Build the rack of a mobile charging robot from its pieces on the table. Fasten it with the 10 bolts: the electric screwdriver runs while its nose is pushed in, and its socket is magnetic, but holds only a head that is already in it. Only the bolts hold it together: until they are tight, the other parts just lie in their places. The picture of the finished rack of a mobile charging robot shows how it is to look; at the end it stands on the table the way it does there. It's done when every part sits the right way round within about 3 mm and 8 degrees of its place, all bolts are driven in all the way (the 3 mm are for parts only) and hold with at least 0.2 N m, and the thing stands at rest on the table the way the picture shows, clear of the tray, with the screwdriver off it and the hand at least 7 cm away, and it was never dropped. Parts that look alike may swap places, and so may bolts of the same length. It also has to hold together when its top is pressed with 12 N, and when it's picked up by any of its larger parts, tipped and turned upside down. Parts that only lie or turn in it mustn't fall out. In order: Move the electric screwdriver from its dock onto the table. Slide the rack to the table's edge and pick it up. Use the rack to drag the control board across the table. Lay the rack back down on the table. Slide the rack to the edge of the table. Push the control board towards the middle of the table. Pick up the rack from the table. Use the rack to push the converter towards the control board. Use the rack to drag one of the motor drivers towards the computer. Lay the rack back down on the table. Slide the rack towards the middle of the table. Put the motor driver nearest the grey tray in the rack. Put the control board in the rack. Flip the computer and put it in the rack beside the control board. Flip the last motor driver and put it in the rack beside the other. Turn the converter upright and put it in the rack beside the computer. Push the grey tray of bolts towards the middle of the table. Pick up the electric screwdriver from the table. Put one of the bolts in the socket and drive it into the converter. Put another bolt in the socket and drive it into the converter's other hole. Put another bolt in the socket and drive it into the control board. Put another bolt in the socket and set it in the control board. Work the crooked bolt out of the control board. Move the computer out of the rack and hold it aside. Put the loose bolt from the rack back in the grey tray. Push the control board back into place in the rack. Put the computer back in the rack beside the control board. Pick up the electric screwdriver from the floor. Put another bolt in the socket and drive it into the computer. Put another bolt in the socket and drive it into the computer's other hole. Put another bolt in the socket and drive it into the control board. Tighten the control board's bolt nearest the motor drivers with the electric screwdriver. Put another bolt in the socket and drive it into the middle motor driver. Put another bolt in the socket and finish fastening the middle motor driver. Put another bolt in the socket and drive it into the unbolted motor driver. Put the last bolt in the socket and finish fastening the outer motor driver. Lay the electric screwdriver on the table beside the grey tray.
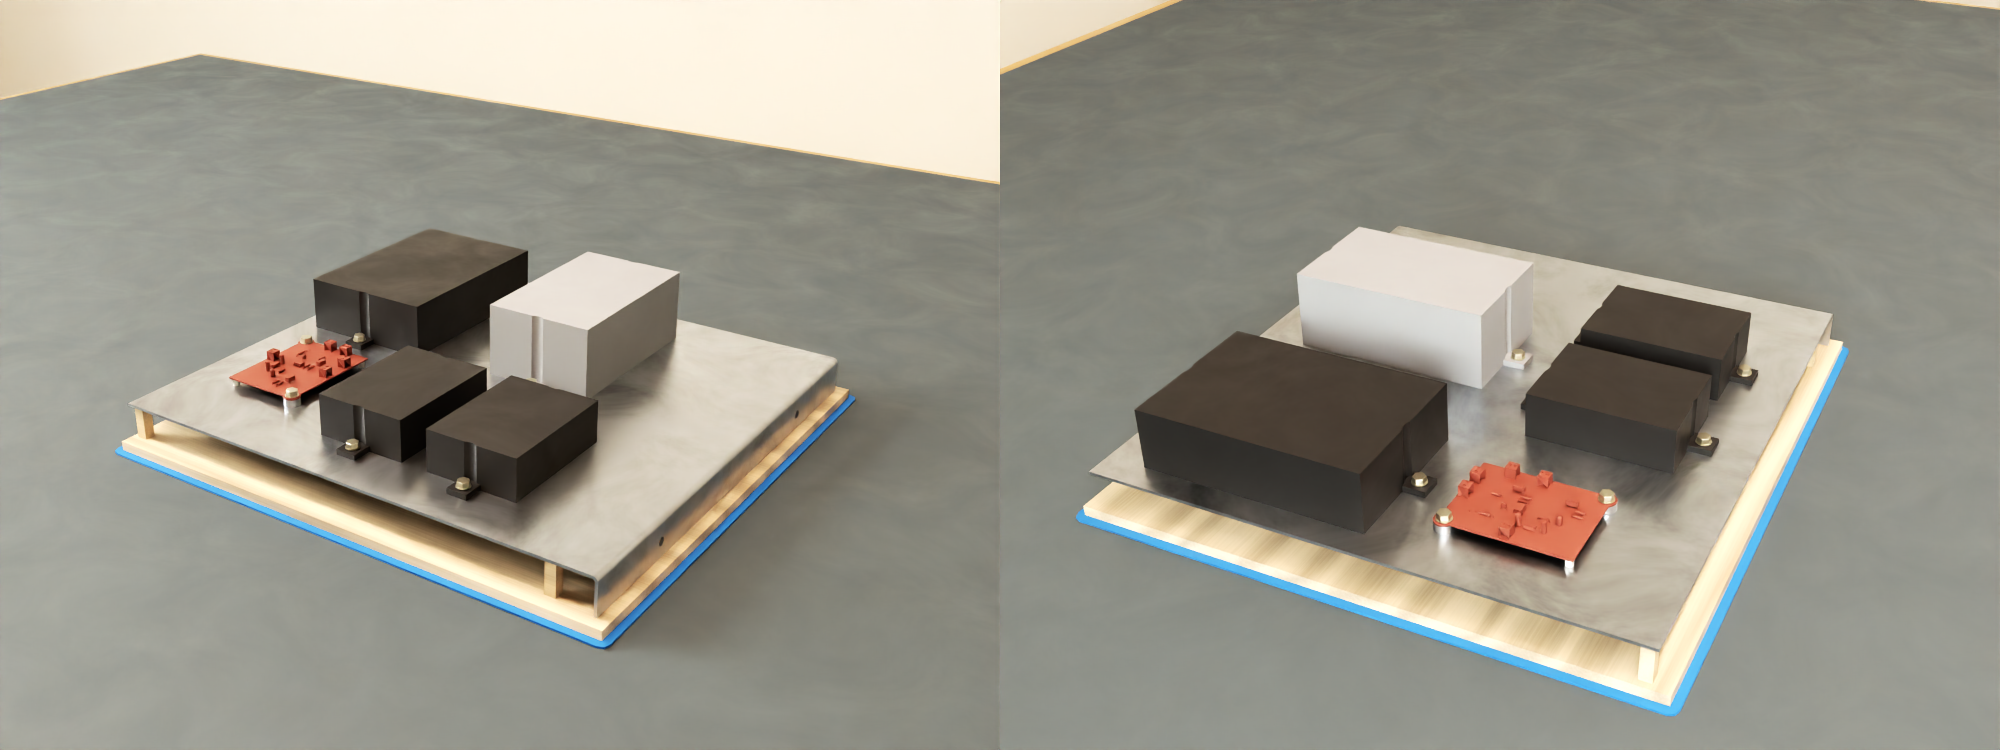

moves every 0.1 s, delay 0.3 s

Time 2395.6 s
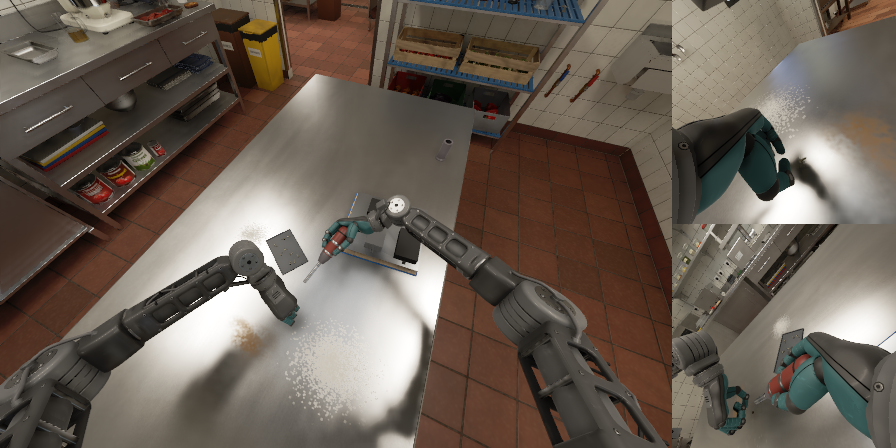C558 R497648323440530425435537567027t515526624i524567625m505568625r489543556e590607269 L463670282502600499430502572001t518465606i518441607m507457574r490460566e383614244 E501558

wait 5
Rt503530489
hold
L498504498
L495511495
L492516493
L492517493
L495515495
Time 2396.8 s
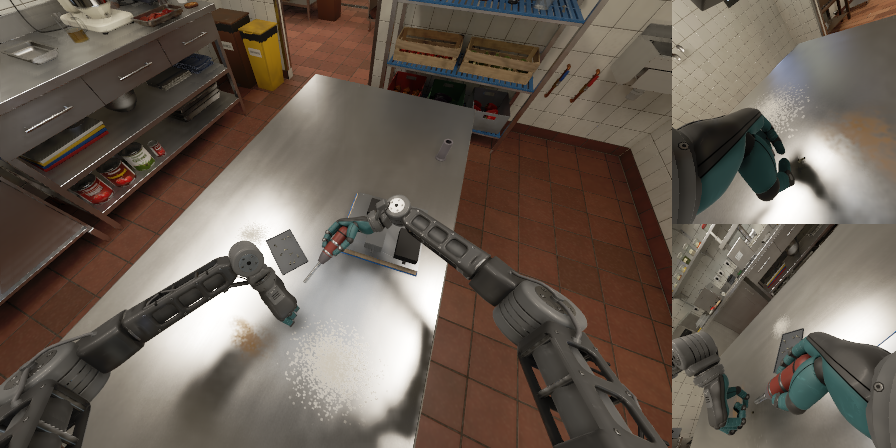C558 R497648323440530425435537567027t514526624i524567625m505568625r489543556e590607269 L463671282502600499430502572001t518465606i518441607m507457574r490460566e383614243 E501558

L498513497
Ri498483494 L500509499
hold
hold
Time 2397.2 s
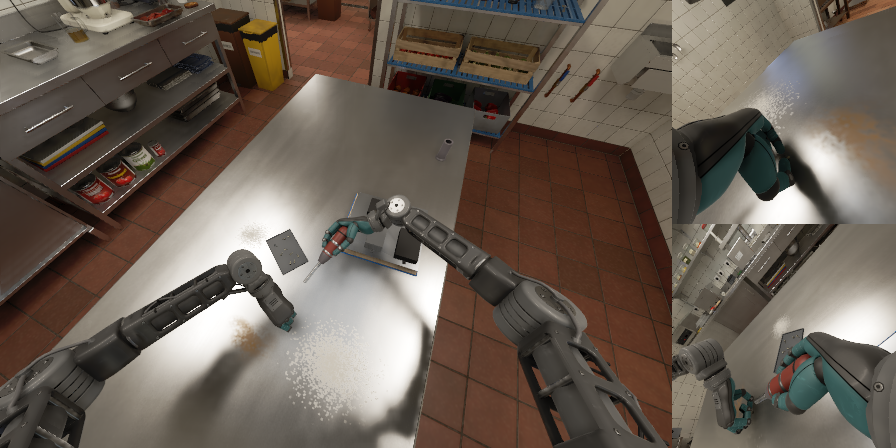C558 R497648323440530425435537567027t514526624i524567625m505568625r489543556e591607269 L460678279502600499430502572001t518465606i518441607m507457574r490460566e382615240 E501558

Li500500501
hold
Ri497484495
Rt504530489 Lt499500501
Lt500498501i500501501
Lt499495501i500504501
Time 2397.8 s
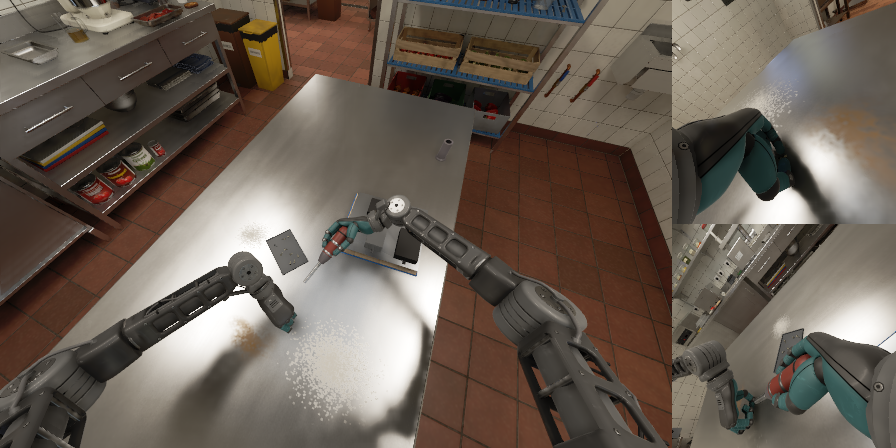C558 R497649323440530425435537567026t514526624i524567625m505568625r489543556e591607269 L460679279502600499430502572001t518465606i518441607m507457574r490460566e382615240 E501558

L500500501t500496500i500505500
Lt500497500i501505500
Lt500498500i501505500
Lt500497500
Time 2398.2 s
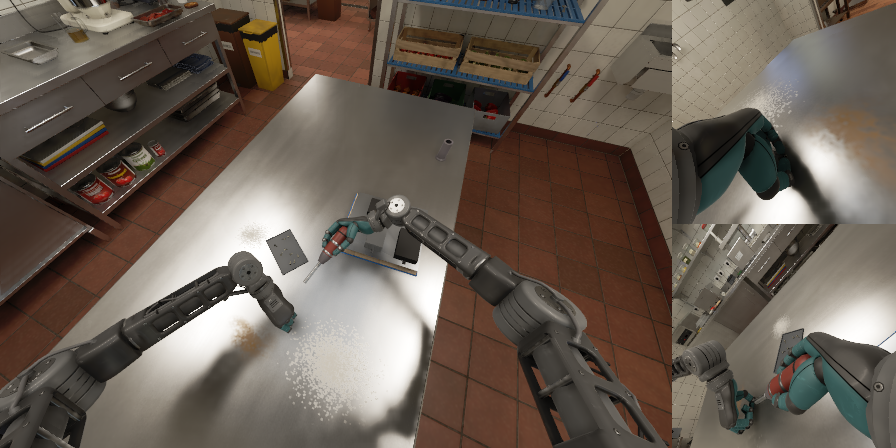C558 R497649323440530425435537567027t514526624i523567625m505568625r489543556e591607269 L460679279502600499430502572000t518464607i518442608m507457574r490460566e382615240 E501558

Lt500496500
Lt500500499i500501499
Lt500498497i500504497m500500498r500500498
Lt501497497m500500497r500500497
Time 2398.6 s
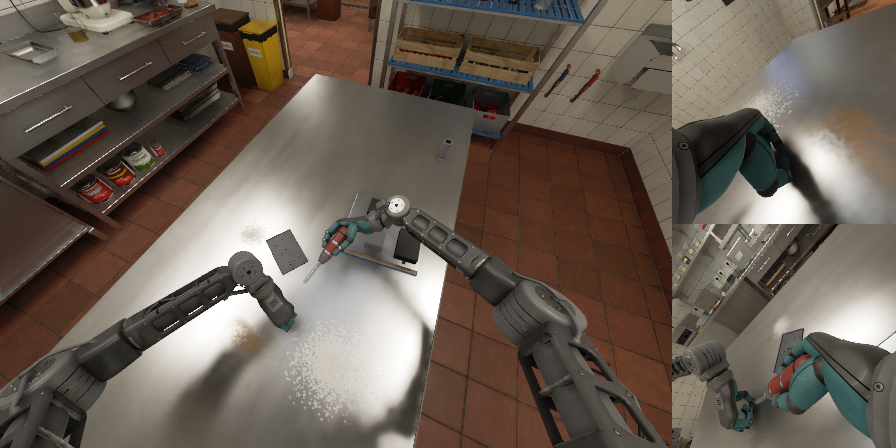C558 R497648323440530425435537567027t514526624i523567625m505568625r489543556e590607269 L460679279502600499430502572000t517461607i519447608m507457574r490460566e382615240 E501558

Li501504498m500500497
Lm500500497r500500497
Lm500500497r500500497
Lm500500497
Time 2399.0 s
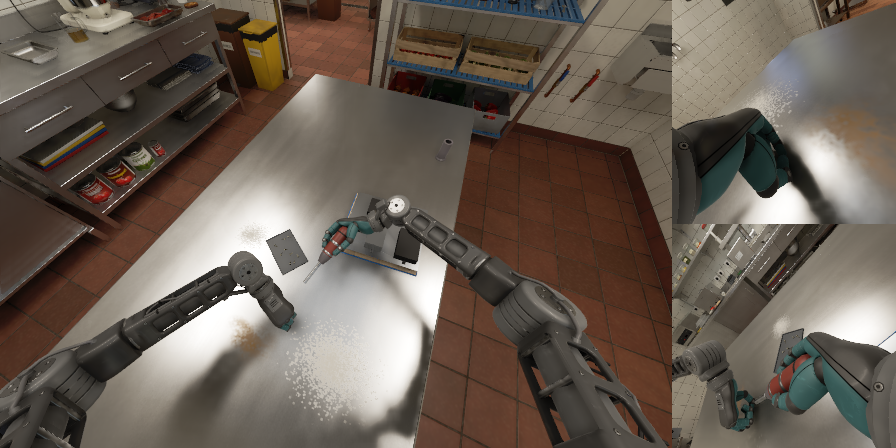C558 R497648323440530425435537567027t514526624i523567625m505568625r489543556e590607269 L460679279502600499430502572000t517460606i519448608m507456573r490460565e382615240 E501558

Lr500499498
Lm500500498
Lt500496498i500505497m500499498r500499498
L500498500m500500497r500499498
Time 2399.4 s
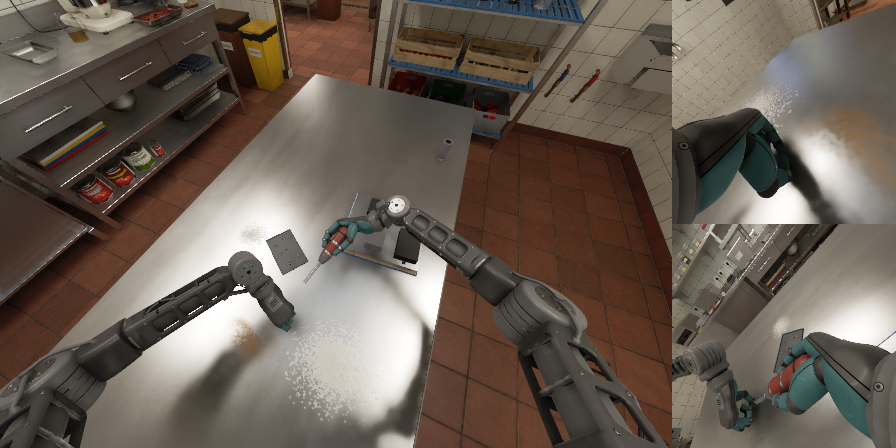C558 R497648323440530425435537567027t514526624i523567625m505568625r489543556e590607269 L460679279502600499430502572000t518460606i519448608m507456569r490460561e382615240 E501558

L500495500t500497499i501504498m500499498r500499498
L500491500
Rt505530489 L500489500t500498499i500503498
L500492501m500500501r500500501
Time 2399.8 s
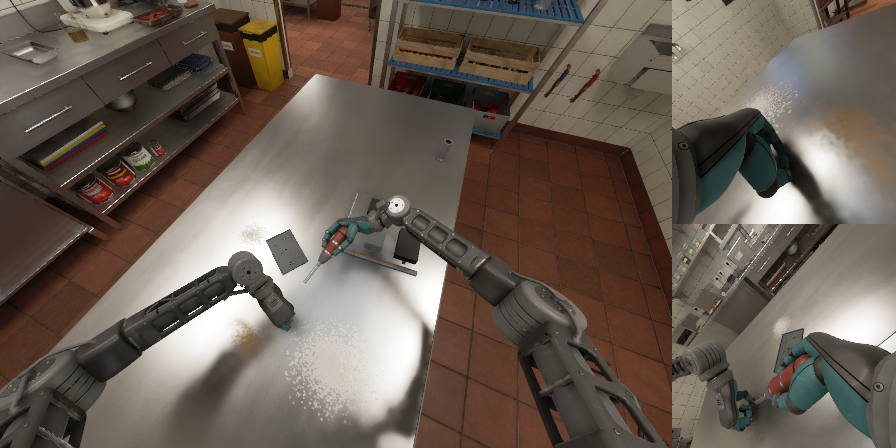C558 R497648323440530425435537567027t514526624i523567625m505568625r489543556e591607269 L460679279502600499430502572000t518460606i519448608m507456566r490458559e382615240 E501558

Lm500501502
Rt504530489 Li500502499r500501502
L500500500m500500502
Rm501486494 Lt500499500
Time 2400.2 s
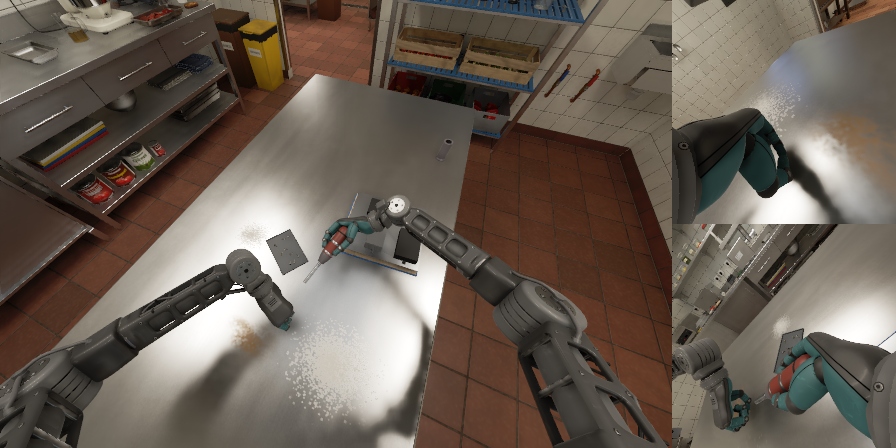C558 R497648323440530425435537567027t515526624i523567625m505568625r489543556e591607269 L460675279502600499430502572000t517461606i519448608m507455565r490458558e381614240 E501558

Lr500500501
Lm499500501
hold
hold
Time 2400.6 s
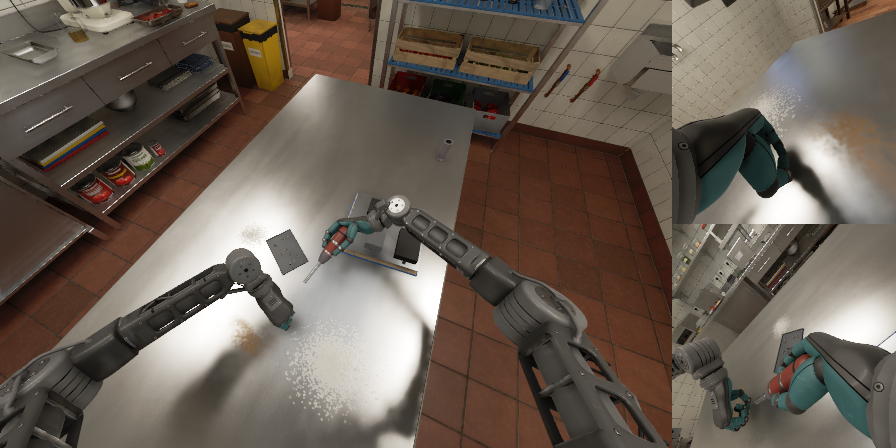C558 R497648323440530425435537567027t515526624i523567625m506568625r489543556e590607269 L460675279502600499430502572000t517461606i519448608m507456567r490459560e381614240 E501558

Lr500500501
Lm500500501
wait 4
R499502499 L500499500501499499500
R497511497 L500497500503498498500
R492516491 L499497500504496496500
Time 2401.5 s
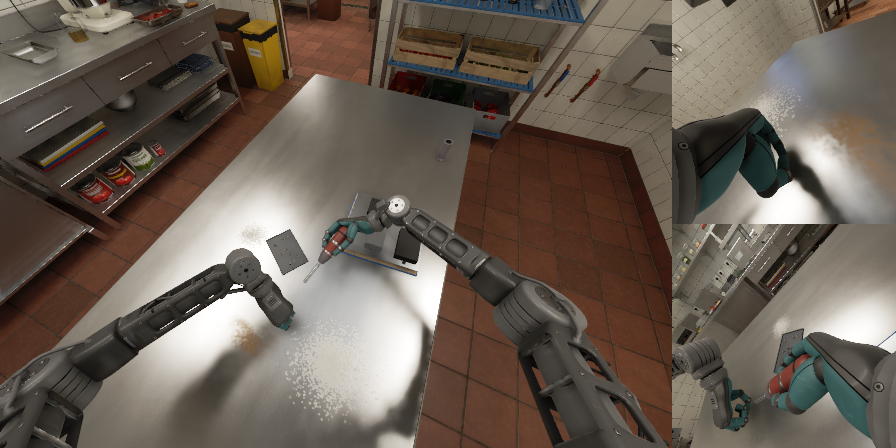C558 R497648323440530425435537567027t515526624i524567625m507568625r489543556e590607269 L460675279502600499430502572000t517461606i519448608m506456569r490458561e381614240 E501558

R483512480 L497499500506495494500
R477508472 L498503499506495493500
R478513473e504507494 L498505499505497495500
R483519479 L499507500
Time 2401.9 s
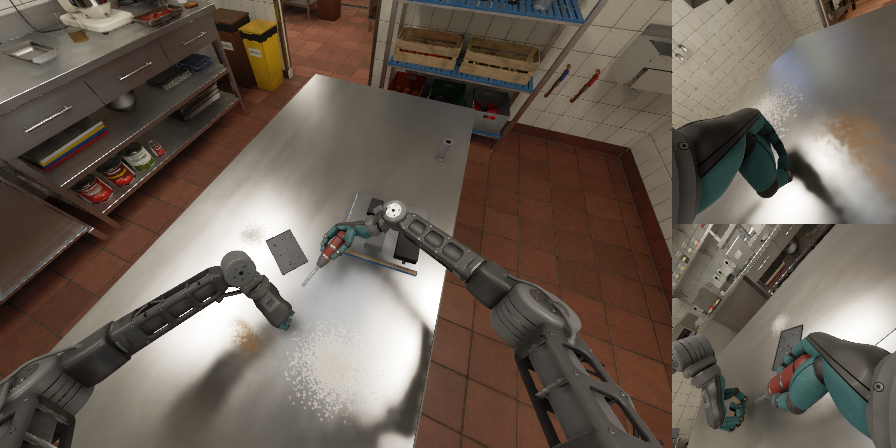C558 R494653320440529425435537567027t515526624i524567625m507568625r489543556e589609268 L460674279506600503428502569000t517461606i519448608m506456569r490458561e379613238 E501558

R488520486 L500508501501499499500
R490518489 L500508501i501502498
R491516489 L500506500
R493511491 L500502500
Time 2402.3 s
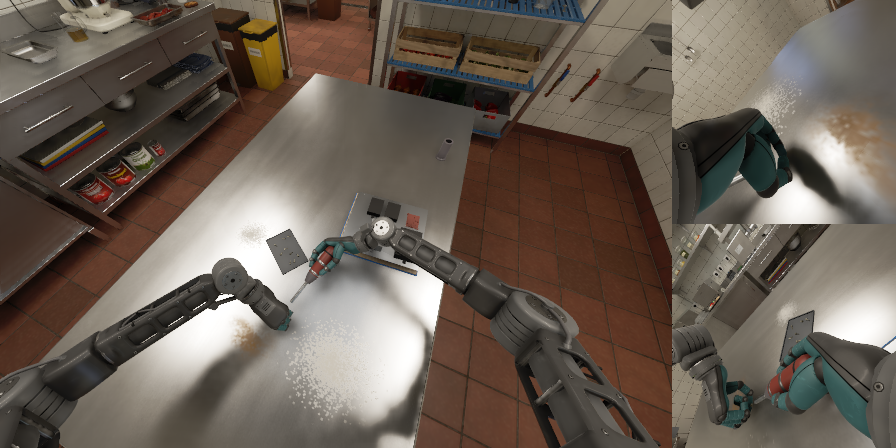C558 R486659310440530425435537566027t515526624i524567625m507568625r489543556e590612266 L460676279511599509425502566000t517461606i519448608m506456569r490458561e376612234 E501558

R496504495
R499500499
hold
hold
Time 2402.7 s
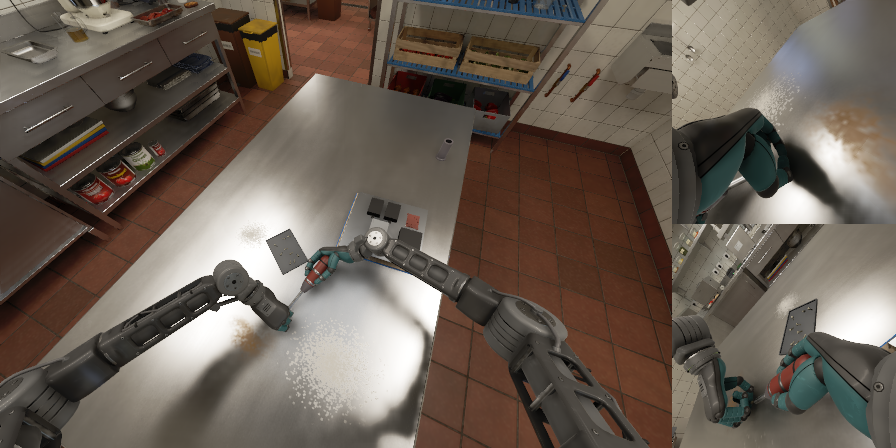C558 R483664306440530425435537566027t515526624i524567625m507568625r489543556e588616264 L460678279511599510425502566000t517461606i520448608m506456569r490458561e376613233 E501558

hold
hold
Rt505530489
hold
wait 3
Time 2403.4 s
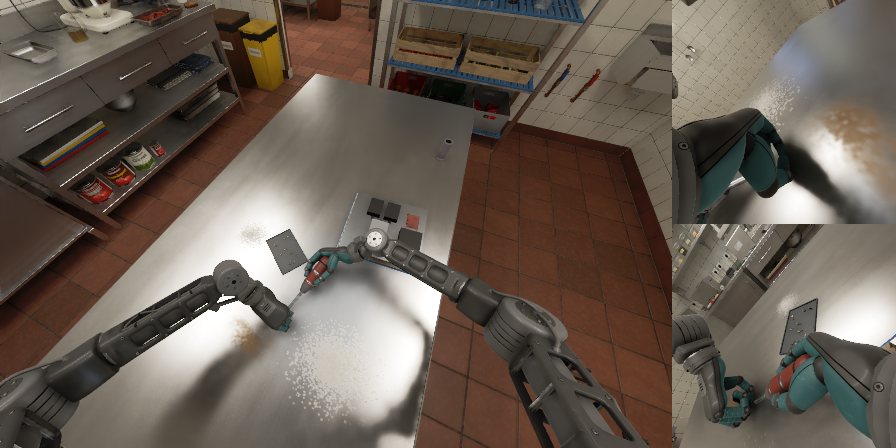C558 R483664306440530425435537567027t515526624i524567625m507568625r489543556e588616264 L460678279511599510425502566000t517461606i520448608m506456569r490458561e376613233 E501558

hold
Rm499485495
hold
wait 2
Rt504530489
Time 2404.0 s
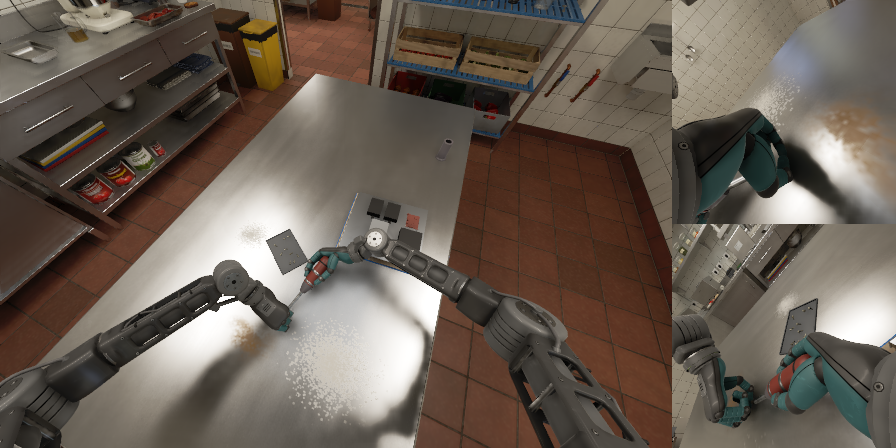C558 R483664306440530425435537567027t515526624i524567625m506568625r489543556e588616264 L460678279511599510425502566000t517461606i520448608m506456569r490458561e376613233 E501558

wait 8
Rt503530489
hold
hold
hold
hold
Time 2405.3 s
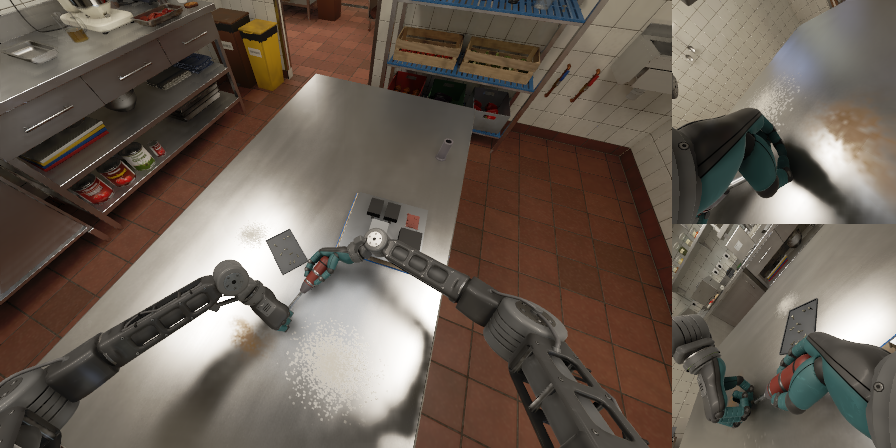C558 R483664306440530425435537567027t515526624i523567625m506568626r489543556e588616264 L460678279511599510425502566000t517461606i520448608m506456569r490458561e376613233 E501558

Rt504530489
hold
hold
hold
Rm500485494
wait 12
Lt501499500
hold
Li500502499
R498501499
R496502497 Lt500498499
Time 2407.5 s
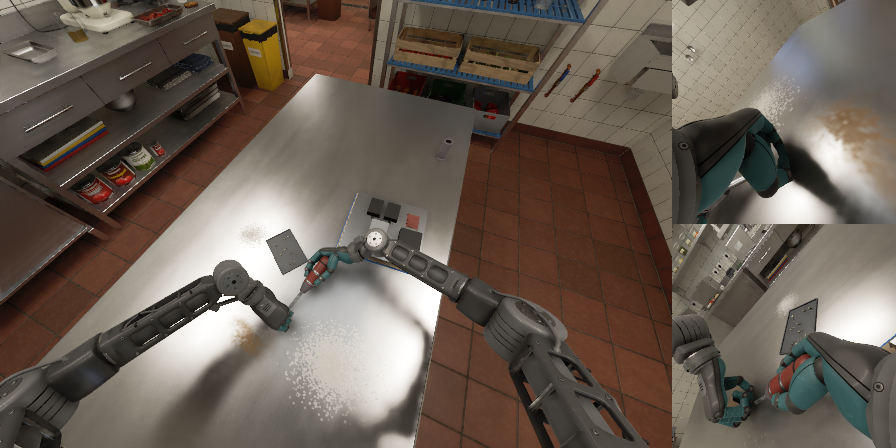C558 R483664306440530425435537567027t514526624i523567625m506568626r489543556e588616264 L460678279511599510425502566000t518461606i520448608m506456569r490458561e376613233 E501558

R494502495
R493502495
R495501496 L500499500
hold
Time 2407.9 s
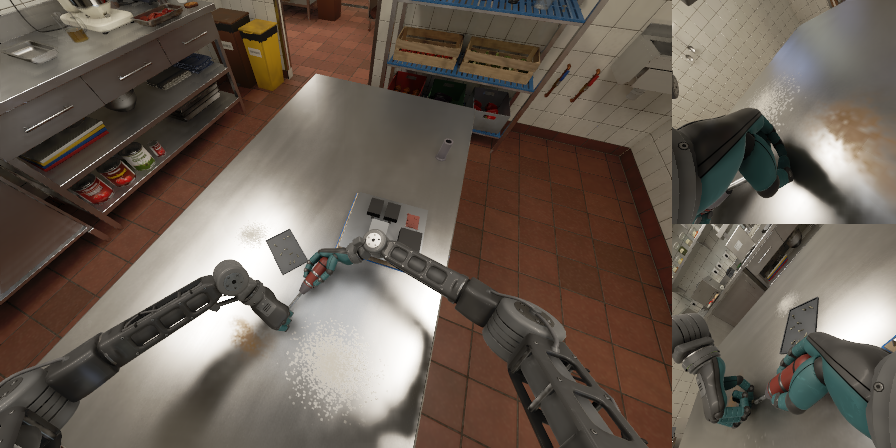C558 R482665305440530425435537567027t514526624i523567625m506568626r489543556e588616264 L460678279511599510425502566000t518461607i519448608m506456569r490458561e376613233 E501558

hold
hold
hold
hold
hold
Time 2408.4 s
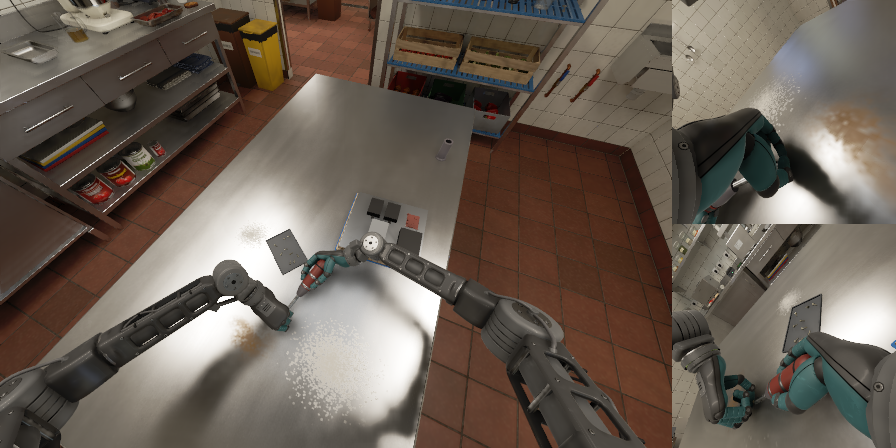C558 R480666304440530425435537567027t514526624i523567625m506568626r489543556e587617263 L460678279511599510425502566000t518461607i519448608m506456569r490458561e376613233 E501558

Lt500497498i500503499
Lt500494496i500505497m500500498r500500499
Lt500493496i501505497m500500497r500500497
L500501501i501506496
Lm500500497r500499497
L500499500m500500497r500499498
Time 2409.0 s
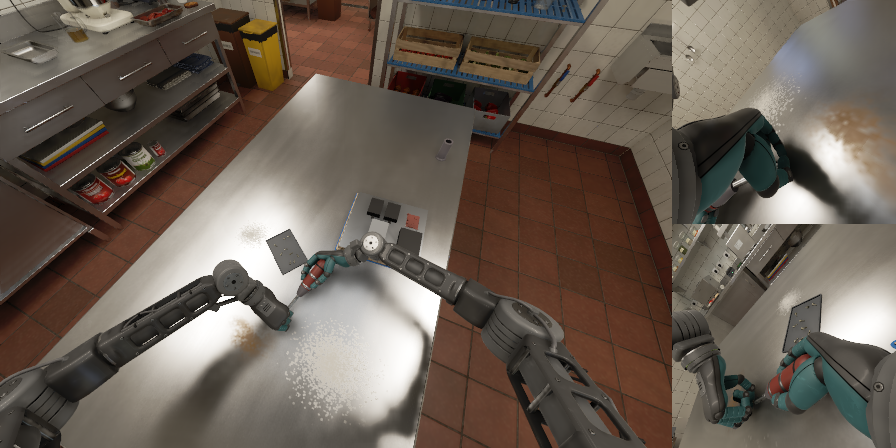C558 R480666304440530425435537567027t514526624i523567625m506568626r489543556e587617263 L460678279511599510425502566000t518461607i519448608m506456568r490458561e376613233 E501558

Lr500499498
Lm500499498
L500501501
hold
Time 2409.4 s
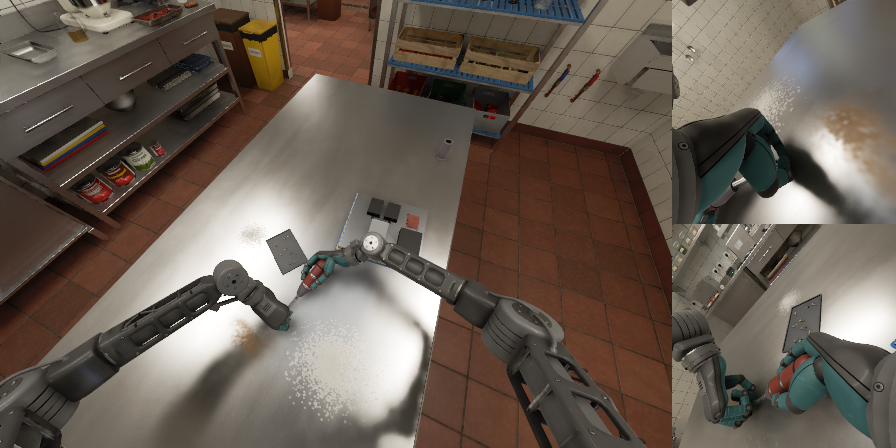C558 R480666304440530425435537567027t514526624i523567625m506568626r489543556e587617263 L460678279511599510425502566000t518461607i519448608m506456564r490458557e376613233 E501558

L500501500
R499500500 L500499500
R498500499
R498500498
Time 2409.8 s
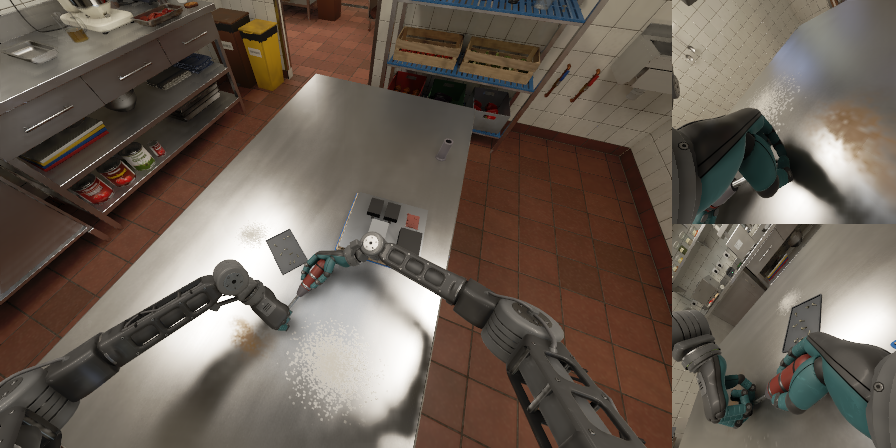C558 R480666304440530425435537567027t514526624i523567625m506568626r489543556e587617263 L460678279511599510425502566000t518461607i519448608m506455563r490457556e376613233 E501558

R498499498 L500500500
R498500497 L500500500502500498500e497495498
R497500497 L500499500505500496500
R496500496 L499499500507500494500
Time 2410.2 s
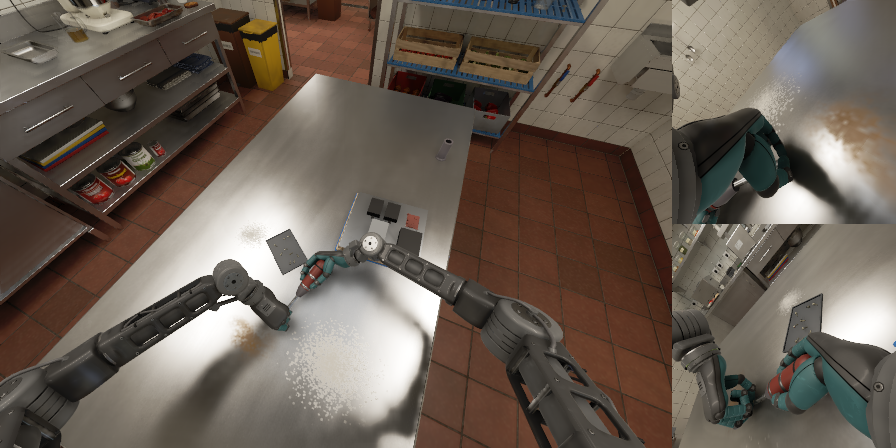C558 R480666303440530425435537567027t515526624i523567625m506568626r489543556e587617263 L459678279511599510425502566000t518461607i519448608m506455563r490457556e376613233 E501558

R495500495 L499500500508500493500
R495499494 L500500500509500493500
R495500494500500500500 L501499501508500493500
R494500494
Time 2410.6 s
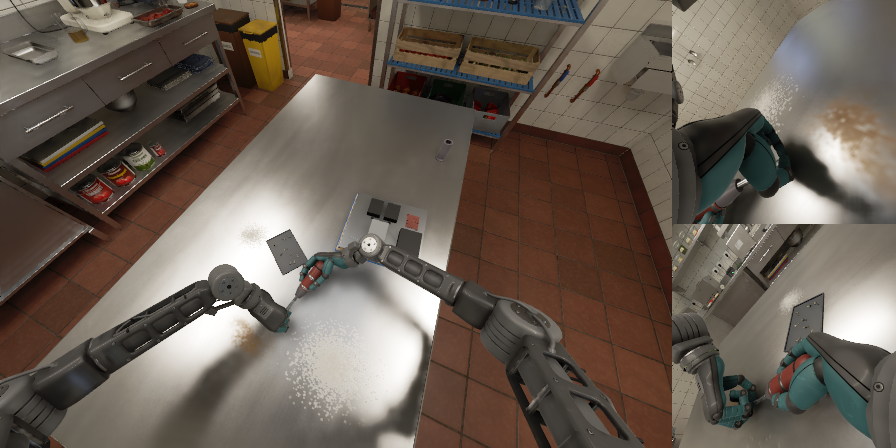C558 R479666302440530426435537567027t514526624i523567625m506568625r489543556e587617263 L459678279517597516425502566000t519461607i519448608m506455563r490457556e374611231 E501558

R495501494 L501499502502500498500
L502499503
Lt498494497
Lt498496497i501503499
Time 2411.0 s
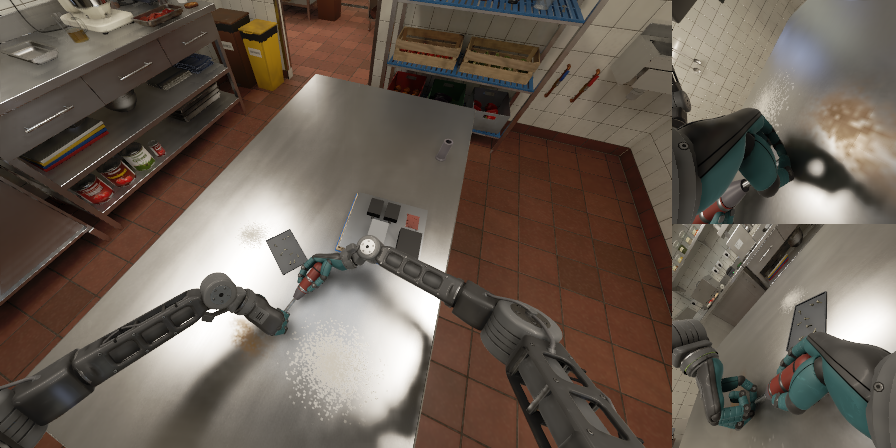C558 R478666301440530426436537567027t514526624i523567625m506568625r489543556e587617263 L459678279524594524425502566000t519461607i519448608m506455563r490457556e371609226 E501558

Lt499496498i500502500m500501502r500500501
R497500496 Lm500501503r500501502
Lm500501503
Rt505531489 Lt499495497m500500502r500501502
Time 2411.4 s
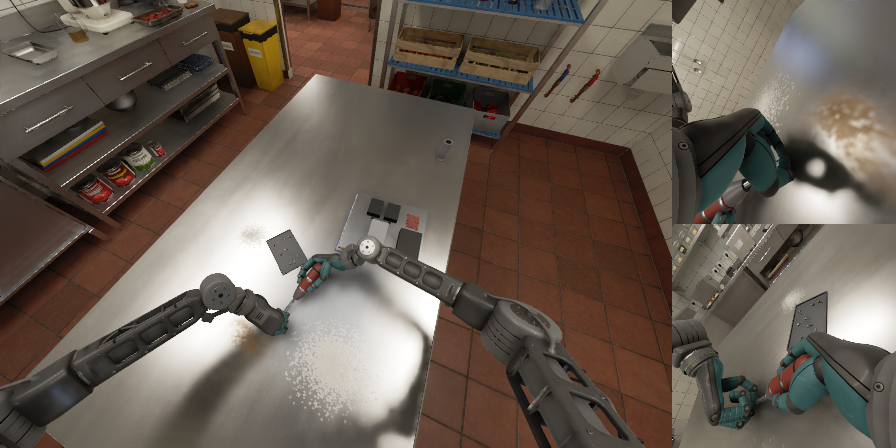C558 R477666301440530426436537567027t514526624i523567625m506568625r489543556e587618263 L459678279524594525425502566000t519461607i520450606m506455563r490457556e371609226 E501558

R498501496 Lm500500502
R499501498
R501501500 Lt499497498i500501500
R501501500t506531489 Lt500499500m500500499
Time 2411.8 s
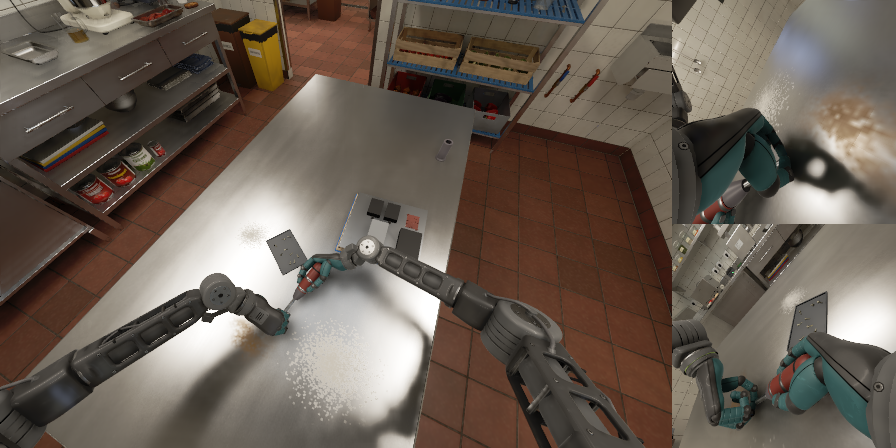C558 R477666301440530426436537567027t514526624i523567625m506568625r489543556e587617263 L459678279524594525425502566000t519461607i520450606m506456566r490458559e371609226 E501558

R501501500 Lt500502500i500499500
Lt500504500i499496500
Lt500507500i499491500m500500501
Rt504531489 Lt499507500i498489501m500500504r500501503
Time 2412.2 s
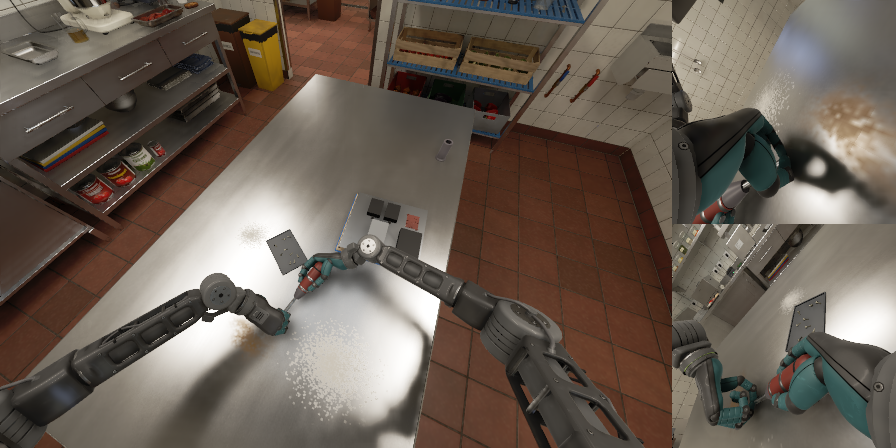C558 R478666302440530426435537567027t515526624i523567625m506568625r489543556e587618263 L460678279524594525425502566000t519461607i520450606m506456566r490458559e371609226 E501558

Lt498504500i498490502m500500505r500501505
Lt499500500i500497502m500500505r500501505
Lt499498500i500500501m500501503r500500504
Li500502500m500500502r500500502
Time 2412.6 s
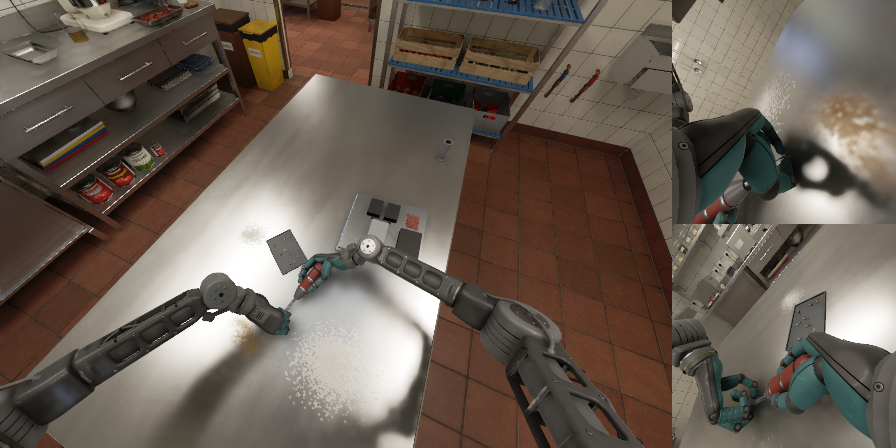C558 R478666301440530425435537567027t515526624i523567625m506568625r489543556e587618263 L460678280524594525425502566005t519468607i518440607m506456568r490459561e371609226 E501558

Lm500500502
hold
Lm500500502
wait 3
Rt503531489
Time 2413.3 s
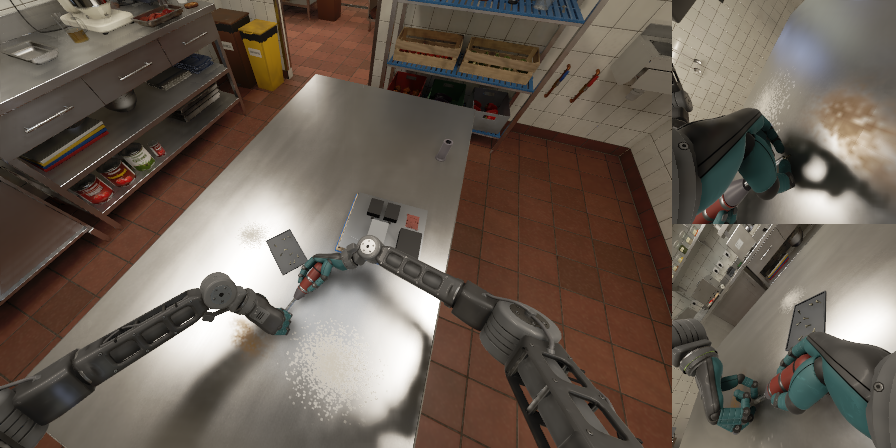C558 R478666301440530425435537567027t515526624i523567625m506568625r489543556e587618263 L460678280524594525425502566004t517467607i518439608m507457574r490460566e371609227 E501558

hold
hold
hold
hold
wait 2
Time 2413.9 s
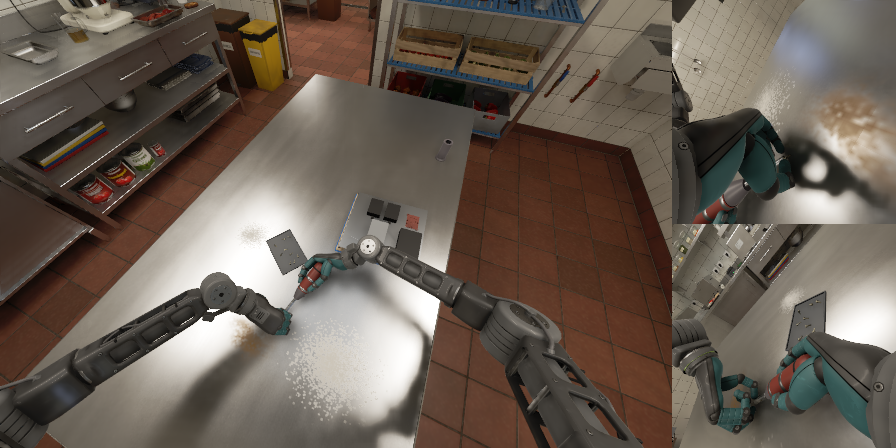C558 R478666302440530425435537567027t514526624i523567625m506568626r489543556e587618263 L460678280524594525425502566004t517467607i518439608m507457574r490460566e371609227 E501558

hold
hold
hold
hold
hold
hold
hold
hold
hold
hold
hold
hold
hold
hold
hold
hold
hold
hold
hold
hold
hold
hold
hold
hold
hold
Rm500486495
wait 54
R502496503 Lt500499499i500501499
R507491509 Lt501497498i501504498m500500498r500500499
R512482514501501499500 Lt501494497i501506498m500500497r500500497
R515474514503501497500e516481508 Li501505498m500500497
R517467512505501494500m500485494 L500495501t500496499i500504499m500500497r500500497
R520465510508502491500 L500484500t499503502i499496502m500500502r500500503
